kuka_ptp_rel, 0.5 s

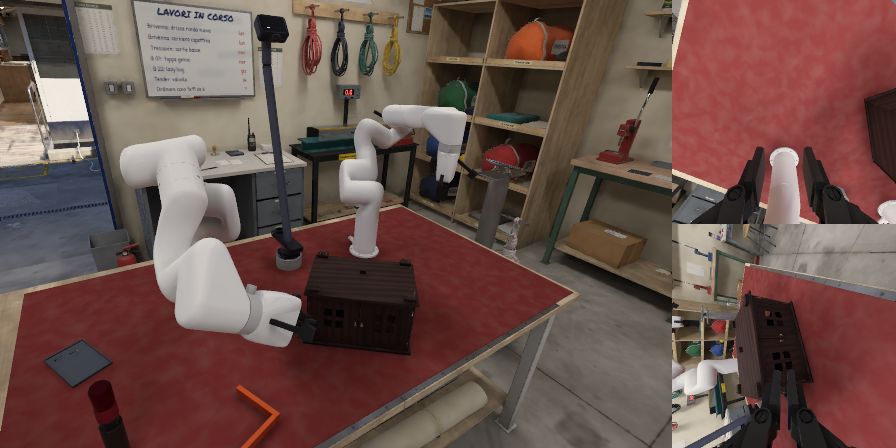R joints -32 22 22 102 46 82 -47, 570 -251 235, -9 83 -55, 30 -51 -81, 6. L joints 30 -55 -35 132 -29 96 35, 299 470 330, 0 0 -100, 50 -87 0, 40. Camera 1110 -556 762, -74 52 -42, 55 83 5

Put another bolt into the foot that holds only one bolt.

R: PTP_REL {A1 3.85, A2 3.96, A3 7.08, A4 1.76, A5 9.69, A6 -6.46, A7 -20.27}
R: GRIP(0.3)
